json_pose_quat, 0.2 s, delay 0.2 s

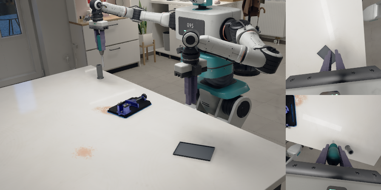R 425 -518 246, 0 0 -100, 25 -97 0, 35. L 421 331 179, 0 0 -100, -100 -1 0, 14. Base. Camera 1173 1240 703, -46 -80 -38, -85 52 -6
{"right": {"position": [0.425, -0.518, 0.246], "rotation": [0.002, -0.992, -0.128, -0.001], "gripper": 0.035}, "left": {"position": [0.421, 0.331, 0.179], "rotation": [0.001, -0.709, 0.705, -0.002], "gripper": 0.014}, "base": [0.000, 0.000, 0.000]}

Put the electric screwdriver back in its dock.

{"right": {"position": [0.405, -0.610, 0.247], "rotation": [0.000, -0.992, -0.128, 0.000], "gripper": 0.025}, "left": {"position": [0.421, 0.331, 0.178]}}
